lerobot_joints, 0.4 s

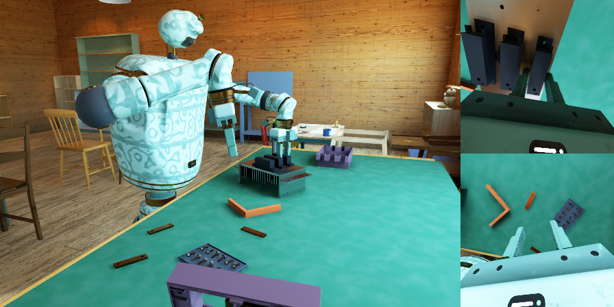R joints 88 65 -64 120 129 -119 69, 454 -287 253, 16 8 -98, 43 -90 -1, 49. L joints 78 47 -77 113 113 -113 75, 453 202 115, 0 -1 -100, 44 90 -1, 31. Torso joints 279. Base. Camera 803 -1062 445, -41 88 -23, 91 41 -1
{"right_j1.pos": 88.3, "right_j2.pos": 65.0, "right_j3.pos": -63.9, "right_j4.pos": 120.5, "right_j5.pos": 129.3, "right_j6.pos": -119.4, "right_j7.pos": 69.4, "right_grip.pos": 45, "left_j1.pos": 77.8, "left_j2.pos": 47.0, "left_j3.pos": -76.6, "left_j4.pos": 113.2, "left_j5.pos": 112.6, "left_j6.pos": -113.4, "left_j7.pos": 75.0, "left_grip.pos": 28, "t1.pos": 278.6, "forward.pos": 0.0, "left.pos": 0.0, "turn_left.pos": 0.0}

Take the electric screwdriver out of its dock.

{"right_j1.pos": 88.2, "right_j2.pos": 65.0, "right_j3.pos": -63.9, "right_j4.pos": 120.5, "right_j5.pos": 129.2, "right_j6.pos": -119.3, "right_j7.pos": 69.4, "right_grip.pos": 45, "left_j1.pos": 80.2, "left_j2.pos": 47.2, "left_j3.pos": -76.9, "left_j4.pos": 113.9, "left_j5.pos": 115.4, "left_j6.pos": -114.7, "left_j7.pos": 76.3, "left_grip.pos": 28, "t1.pos": 278.6, "forward.pos": 0.1, "left.pos": -0.1, "turn_left.pos": 0.0}
